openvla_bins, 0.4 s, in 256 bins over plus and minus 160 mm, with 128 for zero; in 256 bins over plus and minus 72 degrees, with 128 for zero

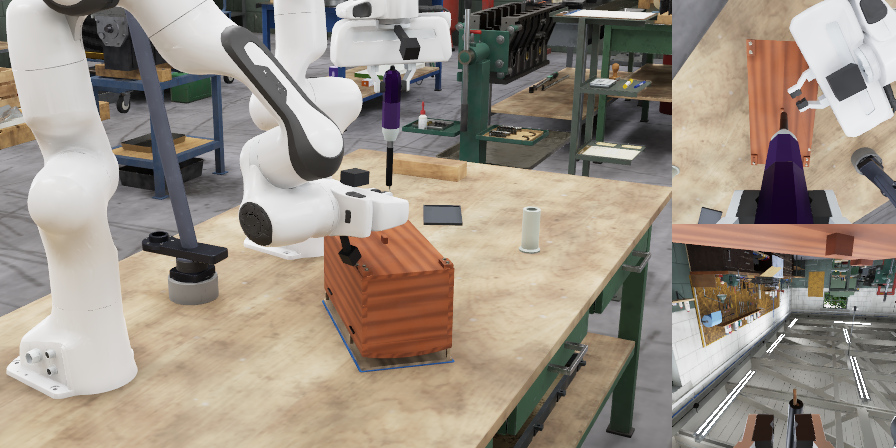R 73 -48 1651, 69 -17 70, -72 -22 66, 12. L 93 -232 1614, 2 96 26, -97 9 -24, 28. Camera 757, -1 -95 -32

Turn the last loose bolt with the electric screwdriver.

128 128 128 128 128 128 38 128 128 128 128 128 128 0
